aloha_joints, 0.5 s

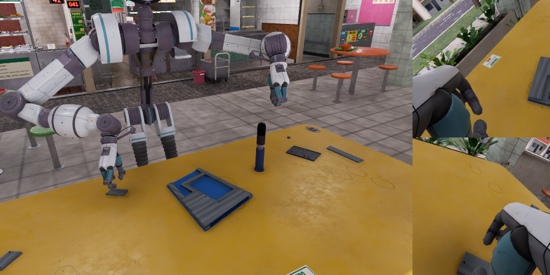R joints 17 60 -39 133 4 -79 97, 473 -290 807, 11 12 -99, 83 -56 2, 27, tips 24 26 133, 25 91 135, 9 55 93. L joints 62 72 -40 117 70 -66 20, 644 360 1090, 0 1 -100, -94 34 1, 2, tips 24 -42 134, 26 -75 136, 9 -54 92. Torso joints 521. Base. Camera 1529 -368 1458, -83 38 -42, 43 90 -3
[1.088, 1.257, -0.705, 2.040, 1.214, -1.157, 0.343, 0.02, 0.024, -0.042, 0.134, 0.026, -0.075, 0.136, 0.009, -0.054, 0.092, 0.305, 1.054, -0.689, 2.314, 0.062, -1.378, 1.700, 0.22, 0.024, 0.026, 0.133, 0.025, 0.091, 0.135, 0.009, 0.055, 0.093, 0.521, 0.000, 0.000, 0.000]

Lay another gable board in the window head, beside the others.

[1.089, 1.258, -0.704, 2.041, 1.214, -1.158, 0.343, 0.02, 0.024, -0.041, 0.134, 0.026, -0.074, 0.135, 0.009, -0.054, 0.092, 0.293, 1.029, -0.727, 2.241, 0.010, -1.313, 1.714, 0.22, 0.024, 0.026, 0.133, 0.025, 0.091, 0.135, 0.009, 0.055, 0.093, 0.520, 0.000, 0.000, 0.000]
